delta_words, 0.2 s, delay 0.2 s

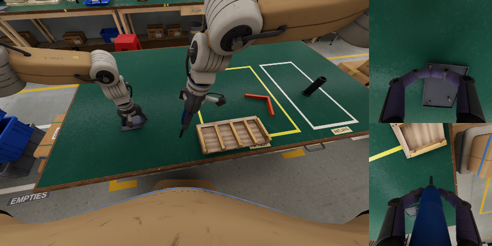R 6 364 244, -19 98 -2, -17 -5 -98, 24, tips 0 -20 146, 0 21 147. L -227 513 315, 0 100 0, -94 -1 -33, 0, tips 0 7 129, 0 -6 130. Base. Head 0 57. Camera 528, 0 84 54, 100 0 0

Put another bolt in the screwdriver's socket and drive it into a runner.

R up 1 close 15t500527487i500461478 L right 23 up 1 near 21 ccw 16t500497499i500504497
